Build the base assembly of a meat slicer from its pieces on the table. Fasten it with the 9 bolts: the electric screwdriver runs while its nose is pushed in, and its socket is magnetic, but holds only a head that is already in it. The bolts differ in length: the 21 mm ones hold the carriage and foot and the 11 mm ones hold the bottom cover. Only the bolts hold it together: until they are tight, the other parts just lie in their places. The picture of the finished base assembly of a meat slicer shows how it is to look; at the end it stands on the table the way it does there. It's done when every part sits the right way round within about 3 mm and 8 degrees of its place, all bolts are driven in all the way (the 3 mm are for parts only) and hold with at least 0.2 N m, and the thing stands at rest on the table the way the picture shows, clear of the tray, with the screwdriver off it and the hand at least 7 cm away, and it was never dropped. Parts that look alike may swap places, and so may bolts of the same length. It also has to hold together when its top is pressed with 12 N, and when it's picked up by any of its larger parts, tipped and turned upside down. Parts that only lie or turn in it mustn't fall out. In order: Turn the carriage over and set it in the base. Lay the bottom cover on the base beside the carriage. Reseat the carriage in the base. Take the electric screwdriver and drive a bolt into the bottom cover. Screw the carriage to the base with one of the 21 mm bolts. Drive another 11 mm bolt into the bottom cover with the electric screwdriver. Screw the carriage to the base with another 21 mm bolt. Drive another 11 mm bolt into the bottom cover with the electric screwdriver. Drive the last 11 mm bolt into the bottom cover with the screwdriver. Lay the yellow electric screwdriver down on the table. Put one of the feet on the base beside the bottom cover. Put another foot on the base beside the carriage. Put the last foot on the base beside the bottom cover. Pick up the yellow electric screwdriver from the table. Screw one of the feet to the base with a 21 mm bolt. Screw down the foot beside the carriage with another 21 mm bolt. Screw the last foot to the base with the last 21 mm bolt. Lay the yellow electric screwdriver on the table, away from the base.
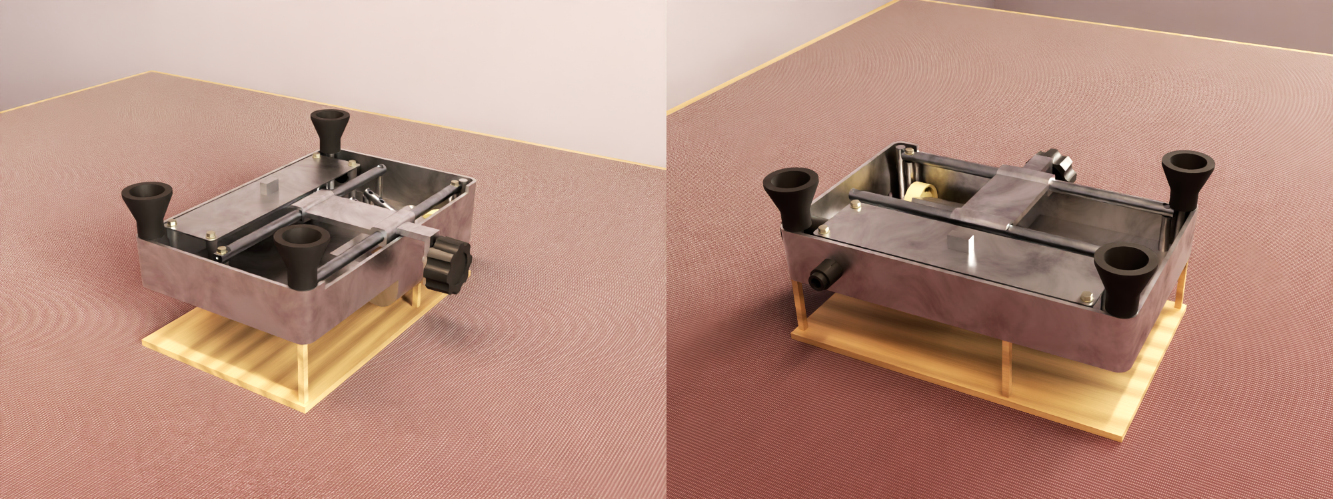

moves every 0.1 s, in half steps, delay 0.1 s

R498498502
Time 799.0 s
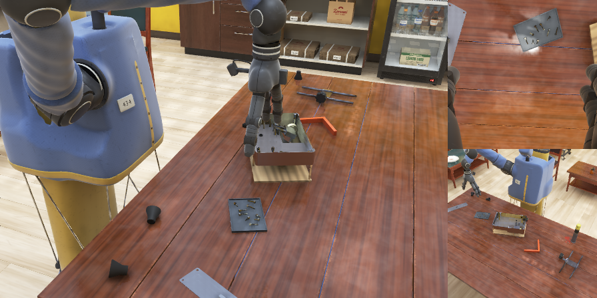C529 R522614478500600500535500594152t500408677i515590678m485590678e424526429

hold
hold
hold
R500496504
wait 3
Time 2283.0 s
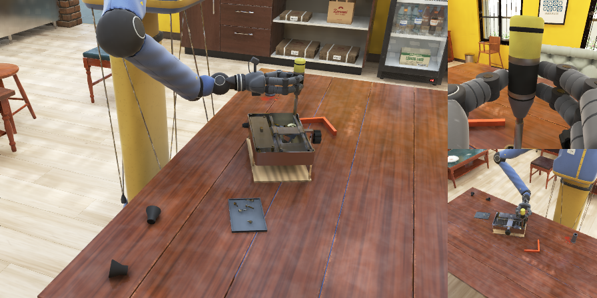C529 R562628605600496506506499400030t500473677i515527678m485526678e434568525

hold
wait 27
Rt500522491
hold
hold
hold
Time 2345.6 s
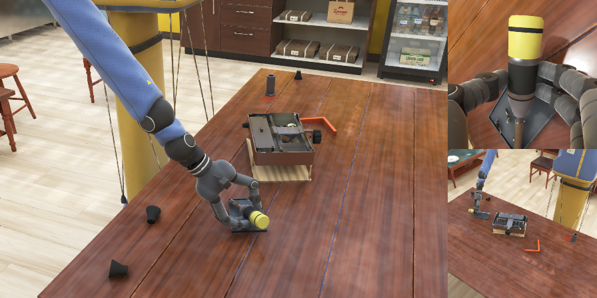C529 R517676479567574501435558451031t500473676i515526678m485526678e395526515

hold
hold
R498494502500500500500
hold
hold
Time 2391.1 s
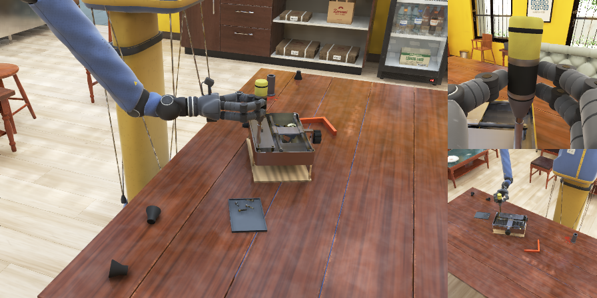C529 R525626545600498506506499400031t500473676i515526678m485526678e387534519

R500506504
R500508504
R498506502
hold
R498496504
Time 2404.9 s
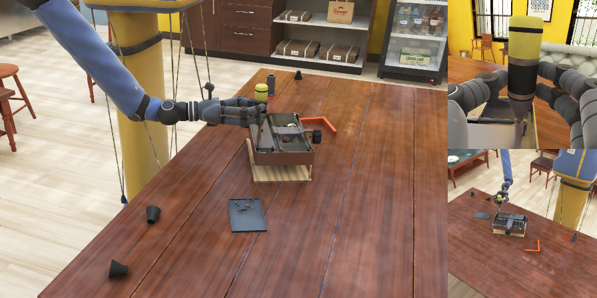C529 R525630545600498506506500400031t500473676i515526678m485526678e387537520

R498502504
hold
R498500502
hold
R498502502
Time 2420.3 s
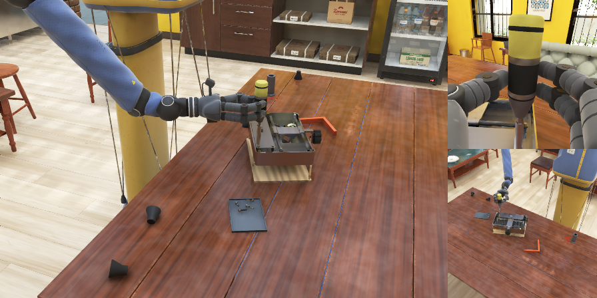C529 R525626545600499506506500400031t500473676i515526678m485526678e380536523

R508438450492482482500
R509436434490476476500
R511438430488474474500
R507450436486474476500
R503458440482476476500
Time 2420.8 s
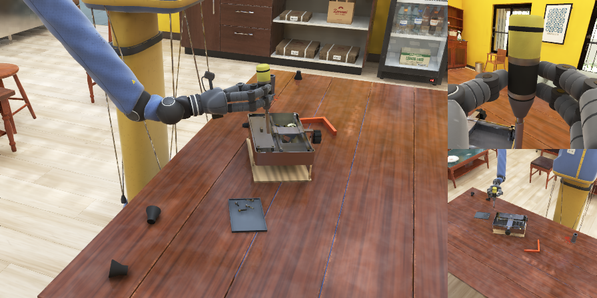C529 R527610532596485524523490403031t500473676i515526678m485526678e383530520

R500472446480478478500
R500480450478480480500
R496490456476480482500
R494494462472482482500
R490504472470484486500
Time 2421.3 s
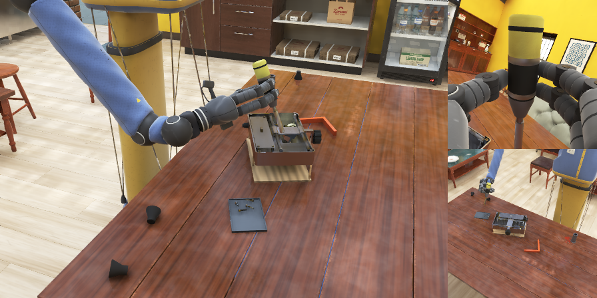C529 R527604518584475548539466414030t500473676i515526678m485526678e386542522

R488510480468484488500
R484516488468486492500t500521492
R480522494466486496500
R476526500464488498500
R472530506464488500500
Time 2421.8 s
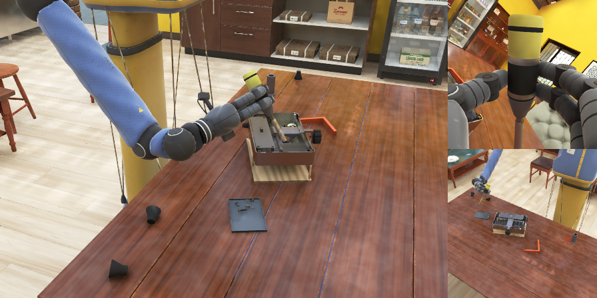C529 R522609512574484566545439435030t500473677i515526678m485526678e392544521

R470532510464488504500
R468536512464488506500
R466536514466490508500
R466538520468490510500e492428488
R466538522468492512500
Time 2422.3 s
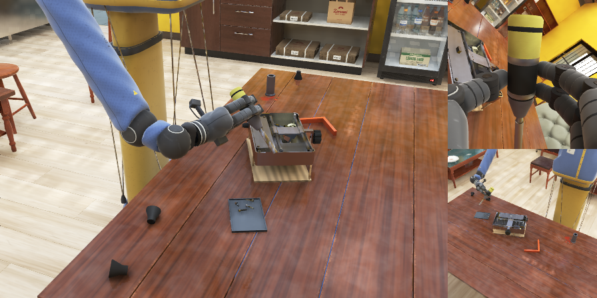C529 R515620515566508574552424462030t500472677i515526678m485526678e395525515

R464544528466490514500
R466546526464490514500
R464554530466488516500i500484494m500484494
R460562532466488518500
R458572538466488520500i500484495
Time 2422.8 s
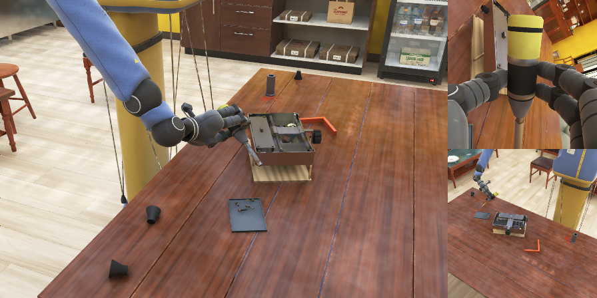C529 R506635521558536573563423488030t500472677i515525678m485525678e392512514

R458576540466488522500i500485495m500484495
R462576542468488520500
R468572542472490518500
R474564536478492514500
R482552526484494510500
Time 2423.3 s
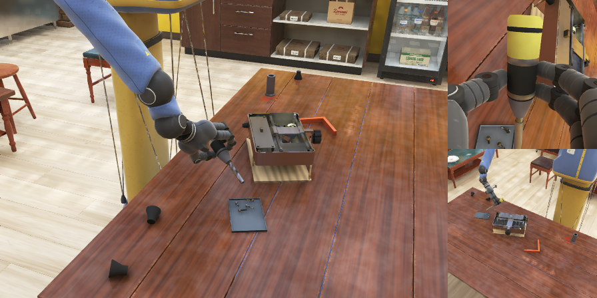C529 R496657531543564564575435515030t500472677i515525677m485525678e392512514

R490542512
R496530504496500504500
R500514500498500502500
R500500502
hold
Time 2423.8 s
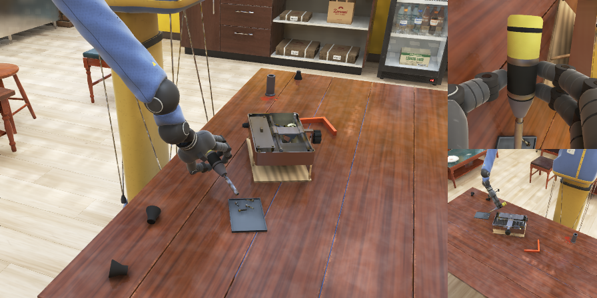C529 R493669534538570560577440521030t500472677i515525677m485525678e395518514

hold
hold
hold
hold
hold
hold
hold
hold
hold
Rt500522492
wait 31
Ri500486496
hold
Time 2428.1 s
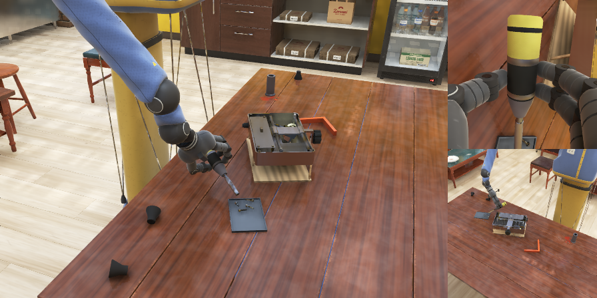C529 R493669534538571560577440521030t500472677i515525677m485525678e395518514

hold
Rt500523492
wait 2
Ri500485495
hold
R496500500500502500500
R490508496
R488514494500502498500
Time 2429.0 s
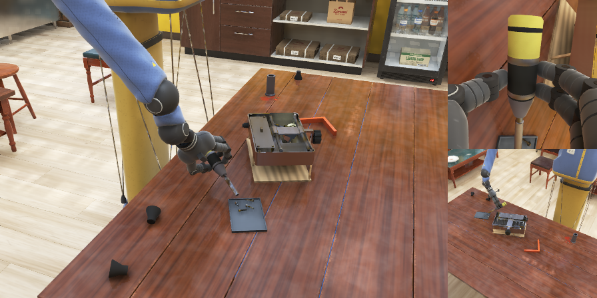C529 R493669534538570560577440521030t500472677i515525678m485525678e395518514

R490514494
R496510496498502500500
R500506500
R500504502
hold
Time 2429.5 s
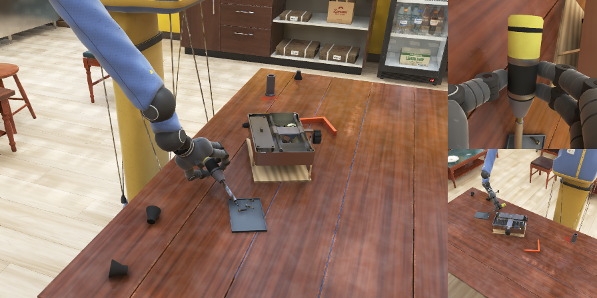C529 R492673533539571559577440520030t500472677i515525678m485525678e395520514

hold
hold
hold
hold
hold
Rm500484495
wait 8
R500494502502500500500
R500494500502498500500
R500496498
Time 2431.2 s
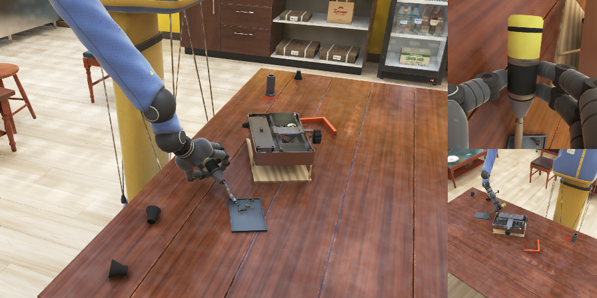C529 R492673533539570560577440520030t500472677i515525678m485526678e395520514

R500496498
R502496498
R504494494
R504494492
R506494490
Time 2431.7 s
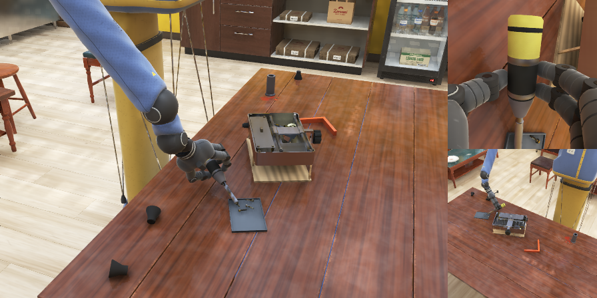C529 R493674531539570560577440520030t500472677i515525678m485526678e396521514

R508494490
R508494488t500523491
R508494488
R508496488
R508496488
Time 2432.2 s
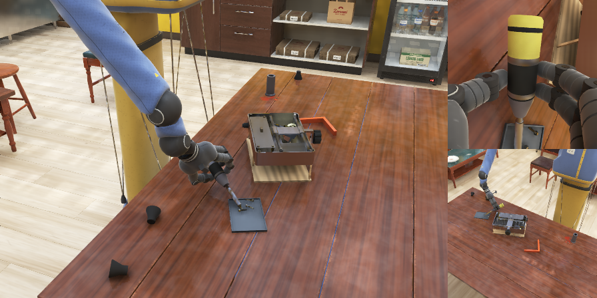C529 R495673527539570560577440520030t500472677i515525678m485526678e397523514

R508496490
R508496490
R506496488
R506494488
R506494488
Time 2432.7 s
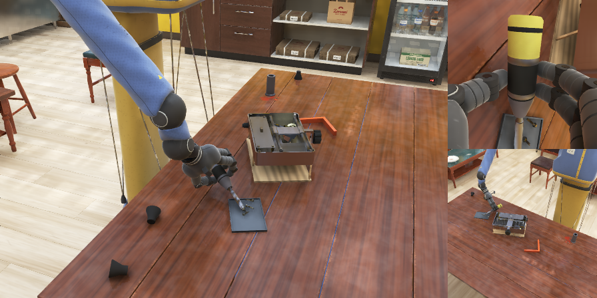C529 R497674524539570560577440520030t500472677i515525678m485526678e399525514

R506496488
R506496490
R506496490
R506496490
R506494490
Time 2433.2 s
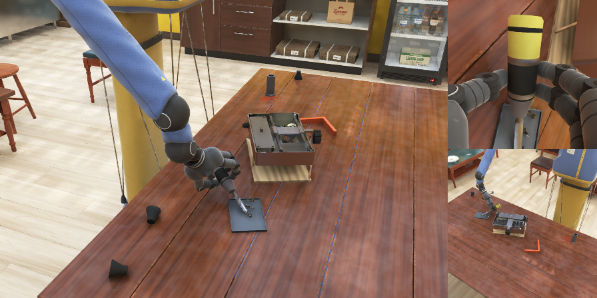C529 R499674520539570560577440520030t500472677i515525678m485526678e401527514

R508494490
R508494488
R506494490
R502494496
hold
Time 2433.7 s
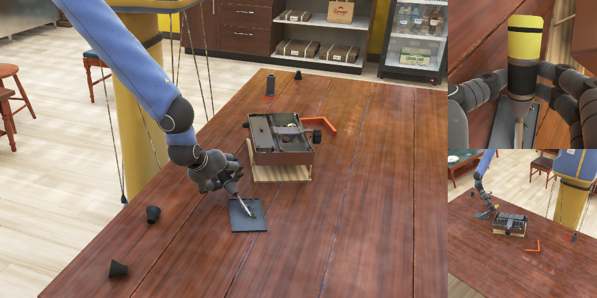C529 R501674517539570560577440520030t500472677i515525678m485526678e403529514

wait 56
Ri500485496
hold
hold
Ri500485495
hold
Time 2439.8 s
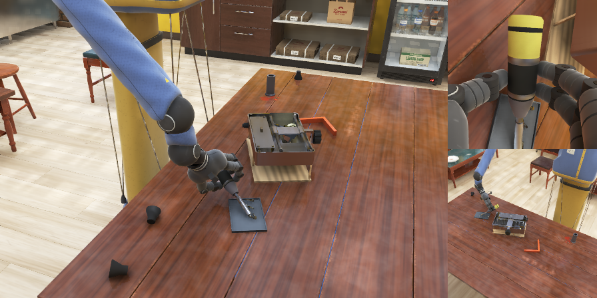C529 R501674517539570560577440520030t500473677i515526678m485526678e403529514

hold
hold
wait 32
R498492504
R496488508
R496480510
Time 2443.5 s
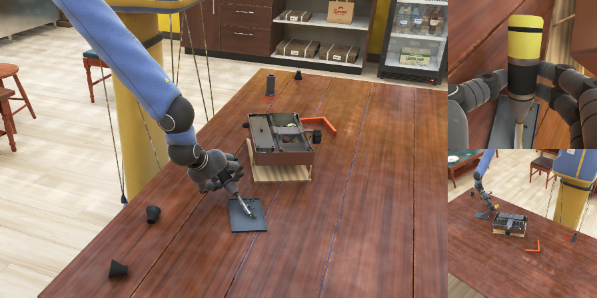C529 R501673517539570560577440520030t500473677i515526678m485526678e403528514

R496474510
R494476502500494500500
R494482496500486500500
R494488492500480500500
R494490490500480500500
